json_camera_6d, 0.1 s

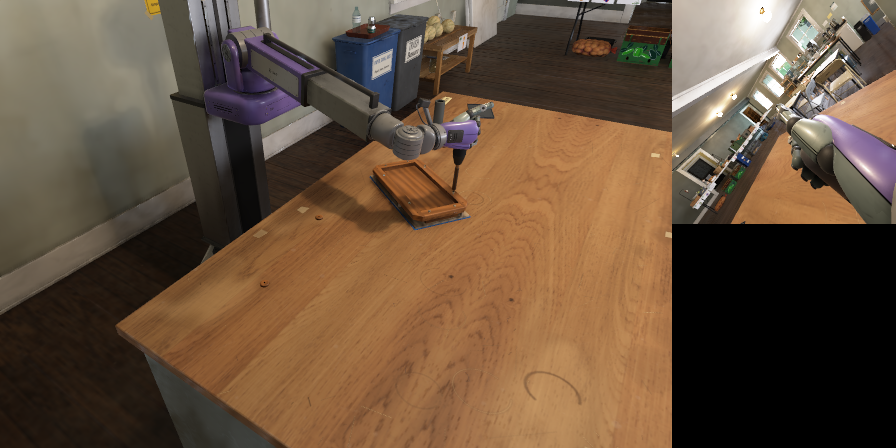R 358 -285 1177, 41 -51 76, 91 23 -34, 0, tips 65 95 79, 22 32 69, 5 31 72, -11 31 73, -28 42 77. Base. Camera 698, -2 -82 -58
{"arm": {"position": [0.358, -0.285, 1.177], "rotation": [0.005, -0.827, -0.562, 0.912, 0.233, -0.337], "gripper": 0.000, "thumb": [0.065, 0.095, 0.079], "index": [0.022, 0.032, 0.069], "middle": [0.005, 0.031, 0.072], "ring": [-0.011, 0.031, 0.073], "little": [-0.028, 0.042, 0.077]}, "base": [0.000, 0.000, 0.000]}

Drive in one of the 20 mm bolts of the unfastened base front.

{"arm": {"position": [0.356, -0.277, 1.177], "rotation": [0.007, -0.831, -0.557, 0.912, 0.234, -0.337], "gripper": 0.000, "thumb": [0.064, 0.096, 0.079], "index": [0.022, 0.032, 0.064], "middle": [0.005, 0.032, 0.065], "ring": [-0.011, 0.031, 0.068], "little": [-0.028, 0.042, 0.075]}, "base": [0.000, 0.000, 0.000]}
